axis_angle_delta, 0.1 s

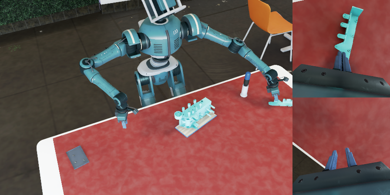R 409 -410 143, 0 0 -100, 89 -46 0, 27. L 522 623 35, 20 28 -94, 87 -49 4, 1. Base. Camera 1616 -639 1454, -71 22 -67, 36 93 -7

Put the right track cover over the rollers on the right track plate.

right position: 0.1 1.2 0.4; rotation: 0.98 0.15 0.11 2.4
left position: 0.0 -0.1 0.7; rotation: -0.65 -0.23 -0.73 0.3; gripper: 0.0
